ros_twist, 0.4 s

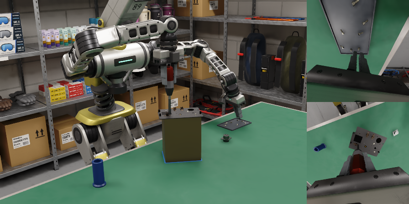R 422 -31 1085, 0 0 -100, 8 100 0, 33. L 355 509 792, 10 31 -95, -96 29 0, 8. Base. Camera 1397 -947 1420, -73 62 -30, 66 75 -4

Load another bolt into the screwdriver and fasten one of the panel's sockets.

right_twist: {linear: {x: -0.007, y: 0.002, z: 0.001}, angular: {x: 0.00, y: 0.00, z: 0.00}}
right_gripper: {position: 0.023}
left_twist: {linear: {x: 0.000, y: 0.000, z: 0.000}, angular: {x: 0.00, y: 0.00, z: 0.00}}
left_gripper: {position: 0.009}
cmd_vel: {linear: {x: 0.000, y: 0.000}, angular: {z: 0.000}}
